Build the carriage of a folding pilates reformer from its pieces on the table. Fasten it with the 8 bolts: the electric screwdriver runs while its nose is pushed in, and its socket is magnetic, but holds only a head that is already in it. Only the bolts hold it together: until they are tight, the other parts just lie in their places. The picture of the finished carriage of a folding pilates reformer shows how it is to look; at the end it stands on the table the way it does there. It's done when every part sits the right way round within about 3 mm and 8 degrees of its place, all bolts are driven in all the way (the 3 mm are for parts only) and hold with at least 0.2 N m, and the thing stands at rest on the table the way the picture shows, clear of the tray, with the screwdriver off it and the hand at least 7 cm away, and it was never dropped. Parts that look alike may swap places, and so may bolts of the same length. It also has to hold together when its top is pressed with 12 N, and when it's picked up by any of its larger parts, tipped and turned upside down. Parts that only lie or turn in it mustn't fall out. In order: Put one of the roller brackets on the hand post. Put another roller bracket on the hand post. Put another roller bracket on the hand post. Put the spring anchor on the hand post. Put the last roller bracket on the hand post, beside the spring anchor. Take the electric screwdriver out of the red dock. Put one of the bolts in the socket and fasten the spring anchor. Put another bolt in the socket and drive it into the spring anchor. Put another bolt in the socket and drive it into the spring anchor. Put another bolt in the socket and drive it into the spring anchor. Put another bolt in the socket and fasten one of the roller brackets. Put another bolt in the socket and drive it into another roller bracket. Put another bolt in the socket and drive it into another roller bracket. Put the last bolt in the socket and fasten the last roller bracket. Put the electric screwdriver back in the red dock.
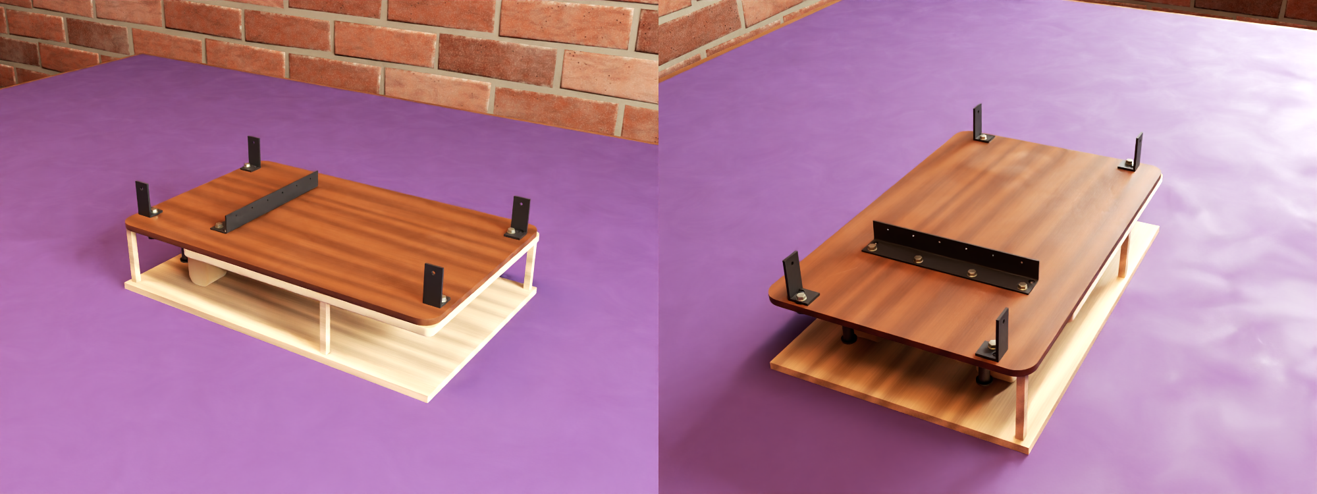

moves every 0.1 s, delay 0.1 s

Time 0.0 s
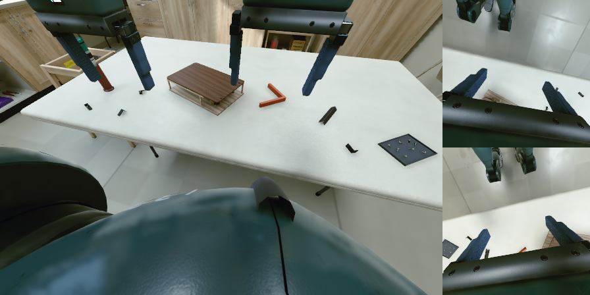C553 R519535313500600500403500525110e586506291 L451538321500600500403500525110e389486278 E515553

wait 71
E499499
E488489
E471474
E462466
E469472
hold
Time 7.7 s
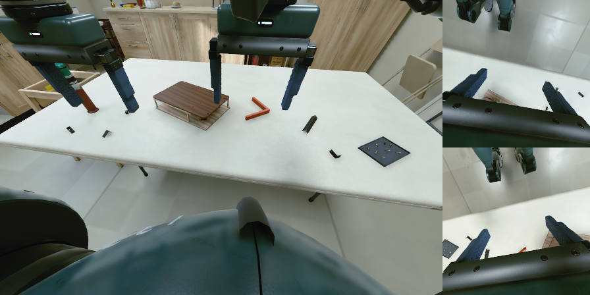C547 R510537314500600500401500514110e579508299 L441539314500600500401500514110e385488264 E508547

hold
hold
hold
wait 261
R502501501500501500460
R507504502500502500460e508499497
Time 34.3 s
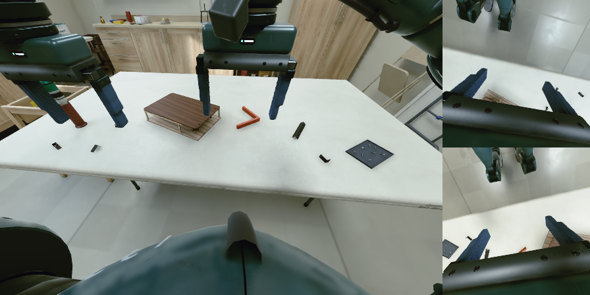C545 R507537313500600500401500510110e577509302 L438540311500600500401500510110e384489259 E506545

R514509504500505500460e516496493
R522513507500509500460e525493488
R530517509500512500460e531496485
R537520510500514500460
R541522511500515500460
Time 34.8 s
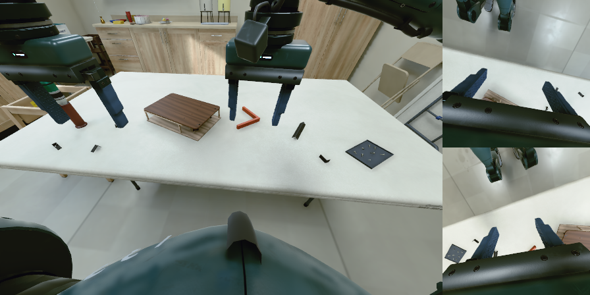C545 R517543317500600500403500523068e587507297 L438540311500600500401500510110e384489259 E506545

R541523512500515500460
R541524513500515500466e531514484
R541524512500516500500
R542523512500516500500
R541524512500515500500
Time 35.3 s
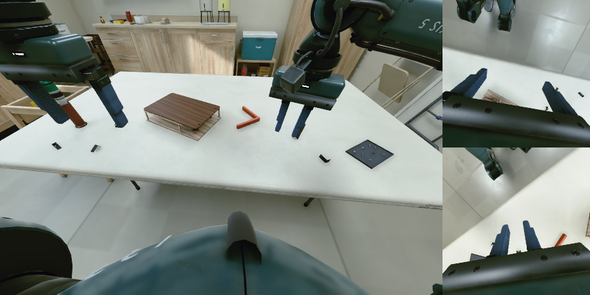C545 R539556323499600500414499550023e605515289 L438540311500600500401500510110e384489259 E506545

R541524511500515499500
R541523510500515499500
R541522510500515500500
R542524511500516500500
R542524512500516500500e513509484
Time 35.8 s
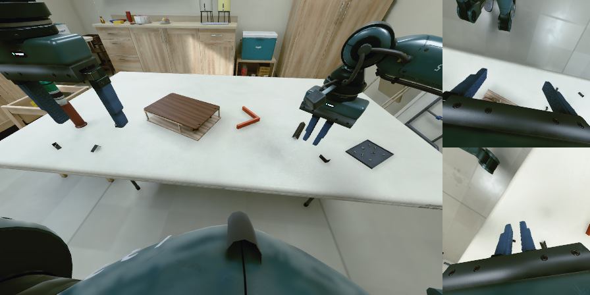C545 R562569329499600500432500573016e617524279 L438540311500600500401500510110e384489259 E506545

R541521512500515500500
R542519512501515499500
R542520511501515499500
R540521510500515500500
R535523509500513500500
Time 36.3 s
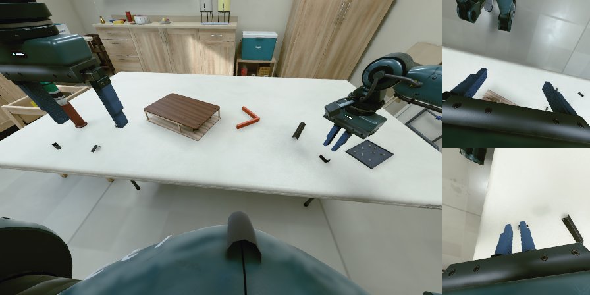C545 R586581336500600500456500590016e623530271 L438540311500600500401500510110e384489259 E506545

R527523508500511499500
R518522506500507499500
R510518503500504500500
R504512501
R500507500
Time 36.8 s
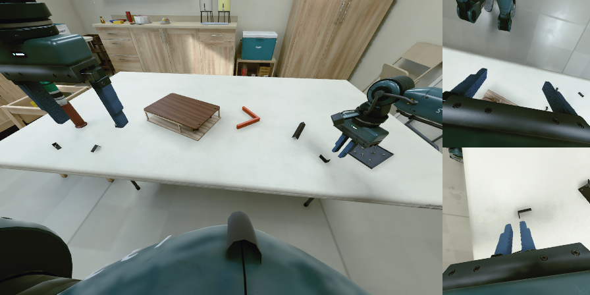C545 R599593339500600500473500596016e625534269 L438540311500600500401500510110e384489259 E506545

hold
hold
hold
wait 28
R500502500
R499505501
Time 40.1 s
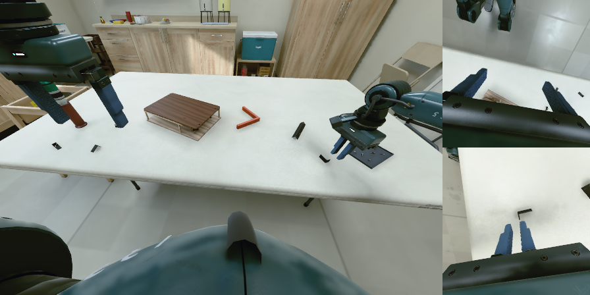C545 R599595340500600500473500596016e625535269 L438540311500600500401500510110e384489259 E506545

R499508503
R498511504
R498514503
R499516503501499500500
R500514502
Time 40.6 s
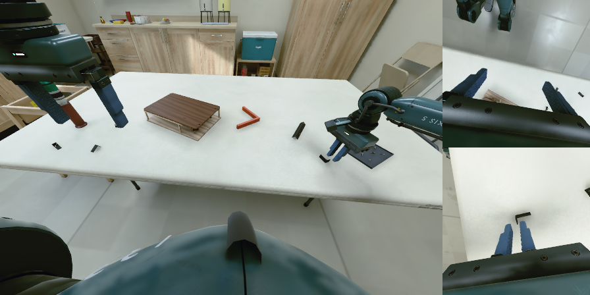C545 R598600341500600500473500596016e624537271 L438540311500600500401500510110e384489259 E506545

R500510501
R500506500
R500503500
hold
R500500500500500500495
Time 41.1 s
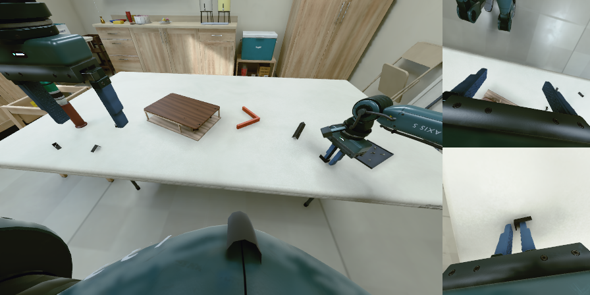C545 R598605341500600501472499596016e624539271 L438540311500600500401500510110e384489259 E506545

hold
hold
R500500500500500500497
hold
R500500500500500500497
